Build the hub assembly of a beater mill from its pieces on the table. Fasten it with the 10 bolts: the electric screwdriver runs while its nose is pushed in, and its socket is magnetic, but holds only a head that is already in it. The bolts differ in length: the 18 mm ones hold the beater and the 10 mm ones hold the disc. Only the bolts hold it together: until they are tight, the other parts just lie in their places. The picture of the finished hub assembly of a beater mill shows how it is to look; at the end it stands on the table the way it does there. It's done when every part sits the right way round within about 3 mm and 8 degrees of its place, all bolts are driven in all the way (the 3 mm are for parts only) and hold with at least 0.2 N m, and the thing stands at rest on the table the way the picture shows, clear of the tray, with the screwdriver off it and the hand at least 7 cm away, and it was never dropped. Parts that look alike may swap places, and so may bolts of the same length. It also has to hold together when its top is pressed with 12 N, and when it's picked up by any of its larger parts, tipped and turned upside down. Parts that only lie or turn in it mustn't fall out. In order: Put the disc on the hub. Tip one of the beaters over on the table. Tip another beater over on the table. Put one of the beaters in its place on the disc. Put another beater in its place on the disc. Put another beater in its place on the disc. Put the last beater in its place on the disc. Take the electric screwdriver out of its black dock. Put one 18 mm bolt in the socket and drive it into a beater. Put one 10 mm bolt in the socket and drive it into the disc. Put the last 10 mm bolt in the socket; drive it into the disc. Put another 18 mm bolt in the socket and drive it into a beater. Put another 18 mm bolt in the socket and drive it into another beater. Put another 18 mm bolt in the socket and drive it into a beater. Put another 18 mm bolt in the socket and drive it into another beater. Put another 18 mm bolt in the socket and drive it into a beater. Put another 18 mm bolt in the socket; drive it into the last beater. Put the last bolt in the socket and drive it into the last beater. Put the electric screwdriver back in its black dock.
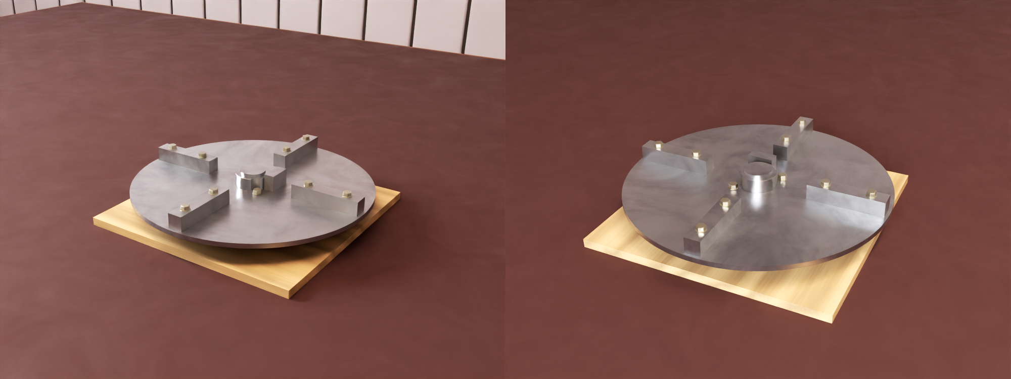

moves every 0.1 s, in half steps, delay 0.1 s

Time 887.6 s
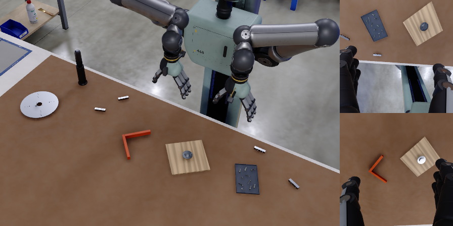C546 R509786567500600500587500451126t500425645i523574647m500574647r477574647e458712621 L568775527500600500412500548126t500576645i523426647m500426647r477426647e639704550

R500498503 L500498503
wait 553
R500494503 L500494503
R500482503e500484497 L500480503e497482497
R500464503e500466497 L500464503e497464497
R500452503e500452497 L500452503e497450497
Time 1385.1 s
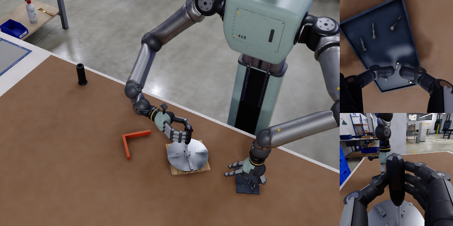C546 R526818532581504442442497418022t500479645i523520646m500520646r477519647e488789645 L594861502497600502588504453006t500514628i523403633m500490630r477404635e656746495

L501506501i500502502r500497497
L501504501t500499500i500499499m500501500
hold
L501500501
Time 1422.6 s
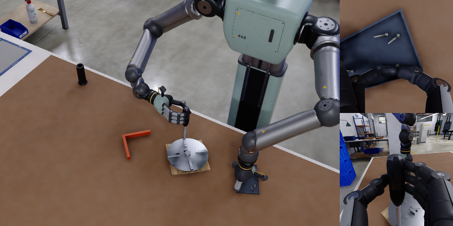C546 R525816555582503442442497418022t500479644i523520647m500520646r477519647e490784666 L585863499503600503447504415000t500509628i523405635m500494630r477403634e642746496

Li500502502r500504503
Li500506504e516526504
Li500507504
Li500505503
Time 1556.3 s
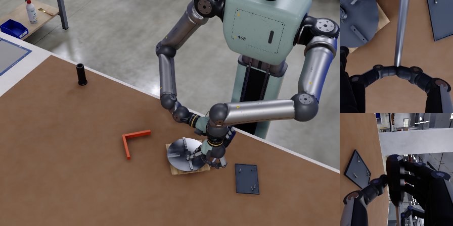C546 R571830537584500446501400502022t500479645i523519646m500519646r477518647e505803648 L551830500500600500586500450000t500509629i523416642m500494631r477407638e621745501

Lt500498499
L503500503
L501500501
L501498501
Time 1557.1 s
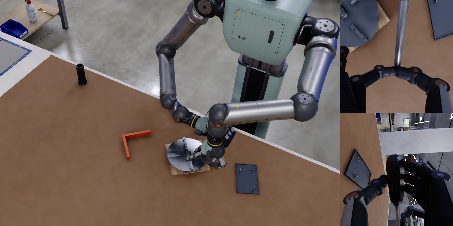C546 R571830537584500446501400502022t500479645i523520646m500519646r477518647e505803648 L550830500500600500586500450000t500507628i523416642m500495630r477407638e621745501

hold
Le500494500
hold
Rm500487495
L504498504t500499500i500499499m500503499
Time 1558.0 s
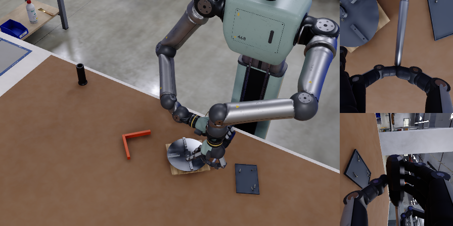C546 R571830537584500446501400502022t500479645i523519646m500519646r477518647e505803648 L550830500500600500586500450000t500508628i523413641m500495630r477408638e621744501

L498498493i500496497r500495496
L496498490i500496498r500495496
L493498485i500497498
L491498483
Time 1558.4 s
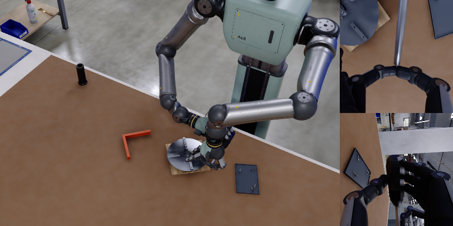C546 R570830536584500446501400502022t500479645i523519646m500519646r477518647e505803648 L549830498500600500586500450000t500508628i523407637m500495630r477406637e619743501

L491498483i500499499
L493498487
L496498490
Lm500501499
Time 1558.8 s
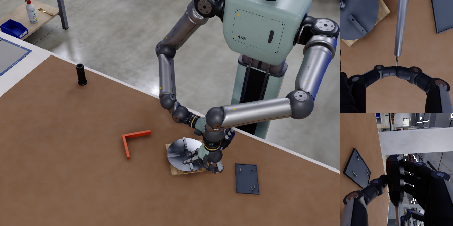C546 R570829536584500445501400502022t500479645i523519646m500519646r477518647e505803648 L547830495500600500586500450000t500508628i523406636m500495631r477405636e617743502

Lr500497497
hold
Lm500502499
Li500499499e500510503
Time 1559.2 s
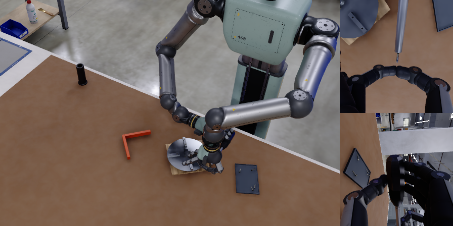C546 R570829536584500446501400502022t500479645i523519646m500519646r477518647e505803648 L547830494500600500586500449000t500507628i523406636m500495631r477406636e617742502

hold
hold
hold
L501498501
hold
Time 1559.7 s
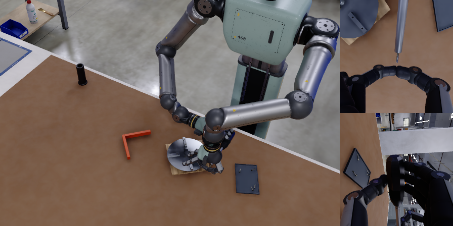C546 R570829536584500446501400502022t500479645i523519646m500519646r477518647e505803648 L547830494500600500586500450000t500507628i523405635m500495631r477407637e617744503

hold
hold
hold
hold
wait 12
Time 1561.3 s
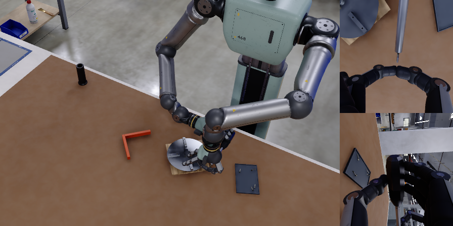C546 R570829536584500446501400502022t500479645i523519646m500519646r477518647e505803648 L547830494500600500586500450000t500507628i523405635m500495631r477407637e617744503

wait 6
Ri500484493
hold
Rt500527488
Ri500484494m500488496
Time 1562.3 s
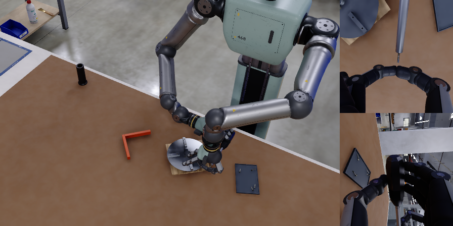C546 R570829536584500446501400502022t500478645i523519646m500519646r477518647e505803648 L547830494500600500586500450000t500507628i523405635m500495631r477407637e617744503

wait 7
Lr500498498
R500494503501500499500 L504492496t500501500i500499499m500500499r500495496
R494488506507500496500 L507484490t500504500i500496497m500496499r500493495
R482476510515500490500 L518476481t500507501i500494495m500492500e512472490
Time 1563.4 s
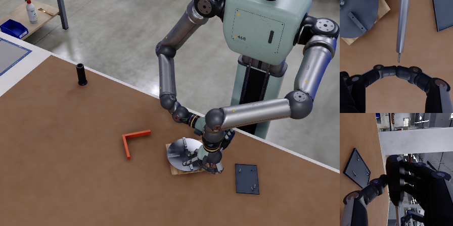C546 R570829536584500446501400501022t500478645i523519646m500519646r477518647e505803648 L547830494500600500586500449000t500508628i523405635m500495631r477408638e617743502

R472464515525502482500 L532468472t500507501i500493495m500492500r500496496e526454481
R464456518532502478500e491484524 L553470462r500495495e542446476
R459452519538502475500 L568478457e555444478
R451448514539502474500e488470516 L574488457500504500500t500502500e559444479
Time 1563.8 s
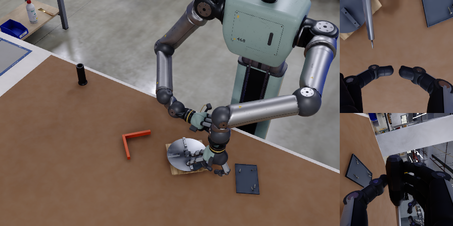C546 R562821539583500444487403480022t500478645i523519646m500519646r477518647e502801655 L555824487500600500586500449010t500514629i523397629m500487630r477400631e626731498

R448454511540500472500 L576504464500510500500e553460485
R439450503540502472500e482476502 L563502472501522501500
R441462501540502472500 L553512487501538501500e541486492
R436462500540502472500i500485495e480498498 L543510505500554500500
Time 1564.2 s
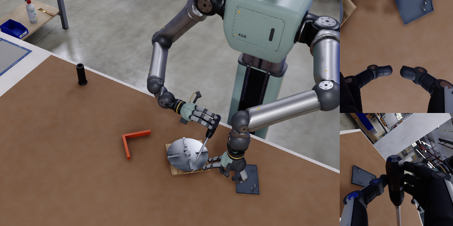C546 R550812541582501443468418452022t500478645i523519646m500519646r477518647e499796657 L570825480499600500580501439012t500515629i523397629m500486630r477398629e638726495

R429460496539502471500 L529504519499568501500e520480497
R431474495540502472500e476494482 L526514531501576499500
R423476488539502474500 L520506528500578500500e510486501
R423486485540502472500e471494467 L525514529500578500500
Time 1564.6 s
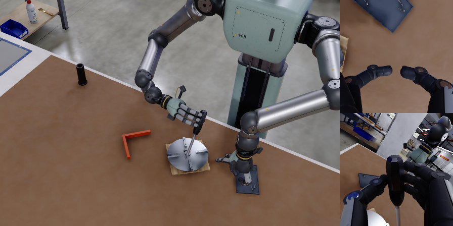C546 R535805539582502443453445431022t500478645i523519646m500519646r477518647e493794654 L576827484500600501539501408012t500516629i523397629m500486630r477398629e642723494

R419484478540502472500 L522508529501580501500e513494498
R423494479539502474500 L523510531503580500500
R432506482538502475500 L526514531501580499500
R443508484531502479500e472474460 L525508526500578500500
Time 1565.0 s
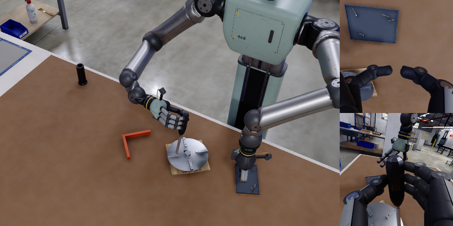C546 R519804535582503442445474421022t500479645i523519646m500519646r477518647e489790647 L580829489500600502488502401012t500516629i523397629m500486630r477398629e644722494

R457512490522502485500e472470468 L528508529500576500500
R474512495514500491500 L526508531500576500500
R490508499507500496500 L525512532500578500500
R501504499 L522512529503578500500
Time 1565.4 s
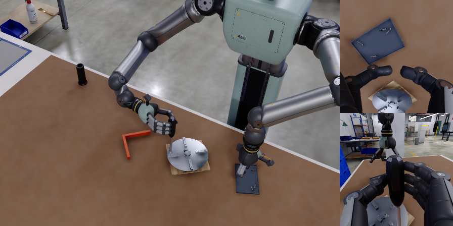C546 R509807532582504442442497418022t500479645i523519646m500519646r477518647e484785640 L585832496501600501430502429012t500516629i523397629m500486630r477398629e646718494

L523510528501580499500
R503496500 L522508529500580500500e506502500
Re496498499 L523510531500578500500e517524497
L525510529500578500500e517526497
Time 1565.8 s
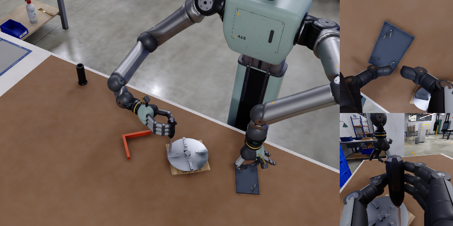C546 R509808532581504442442497418022t500479645i523519646m500519646r477518647e483785640 L589834502502600500402502481012t500516629i523397629m500486630r477398629e648720494

L526512531500580500500
L523512531500578500500e508518497
Re500494494 L522510529500578500500
L523512528499580499500
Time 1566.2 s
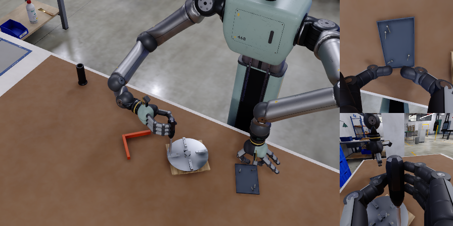C546 R509807532581504442442497418022t500479645i523519646m500519646r477518647e483784640 L593836508503600499405503532012t500516629i523397629m500486630r477398629e650722494

L523512531499578499500e507516498
Re498498496 L521508531500576500500e513520498
L523518528500572500500
L520526522500560500500
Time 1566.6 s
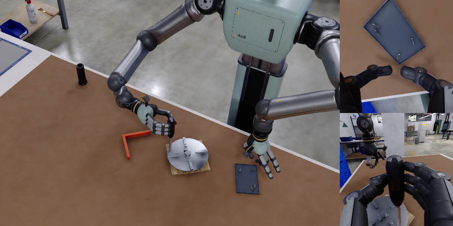C546 R509807532581504442442497418022t500479645i523519646m500519646r477518647e483784640 L597839514502600497439503579012t500516629i523397629m500486630r477398629e652725493

L513528515500544500500
L510540510500526500500
L504548504500512500500
L503548500
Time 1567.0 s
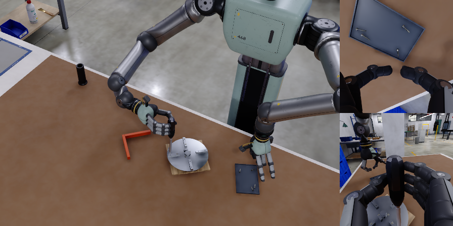C546 R509807532581504442442497418022t500479645i523519646m500519646r477518647e483785641 L600846518501600497469504595012t500516629i523397629m500486630r477398629e652729493

L501544501
L501534501
L503522503
L501510501
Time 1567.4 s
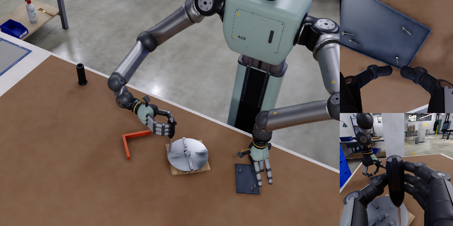C546 R509807532581504442442497418022t500479645i523519646m500519646r477518647e483785641 L600856518502600497471504596012t500516629i523397629m500486630r477398629e650736494

L501504501
hold
hold
hold
